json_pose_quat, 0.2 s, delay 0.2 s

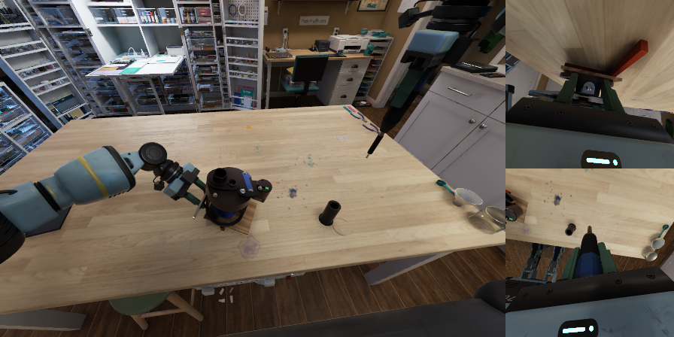R 539 -388 385, 0 0 -100, 39 -92 0, 32. L 547 112 68, -24 -63 -74, 93 -36 0, 44. Base. Head -6 45. Camera 200 -9 542, 70 -8 -71, -11 -99 0
{"right": {"position": [0.539, -0.388, 0.385], "rotation": [0.001, -0.980, -0.201, 0.002], "gripper": 0.032}, "left": {"position": [0.547, 0.112, 0.068], "rotation": [0.204, 0.769, 0.529, -0.295], "gripper": 0.044}, "base": [0.000, 0.000, 0.000], "head": [-0.110, 0.784]}

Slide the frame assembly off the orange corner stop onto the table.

{"right": {"position": [0.538, -0.388, 0.386], "rotation": [0.001, -0.980, -0.201, 0.001], "gripper": 0.001}, "left": {"position": [0.546, 0.110, 0.075], "rotation": [0.201, 0.772, 0.526, -0.295], "gripper": 0.034}}
